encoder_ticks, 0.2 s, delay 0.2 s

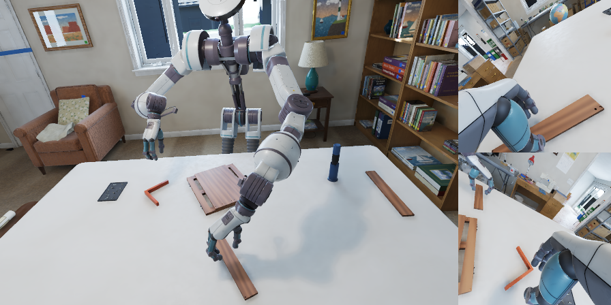R joints 32 53 -26 133 29 -84 48, 556 -253 175, 0 0 -100, 100 0 0, 47, tips 21 24 153, 30 91 154, 6 91 154. L joints 80 26 -65 45 89 -50 -42, 930 211 51, -1 0 -100, -69 73 0, 47, tips 21 -24 153, 30 -91 155, 6 -92 155. Torso joints 514. Base. Camera 1479 453 760, -82 -29 -49, -29 95 -9
2408,2647,1758,3562,2378,1094,2591,47,21,24,153,30,91,154,6,91,154,2956,2345,1305,2554,3058,1477,1568,47,21,-24,153,30,-91,155,6,-92,155,514,0,0,2048

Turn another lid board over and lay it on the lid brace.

2407,2647,1758,3562,2379,1095,2591,47,21,25,153,30,92,154,6,91,154,2953,2335,1311,2533,3059,1487,1555,47,22,-24,153,30,-91,155,6,-91,155,514,0,0,2048
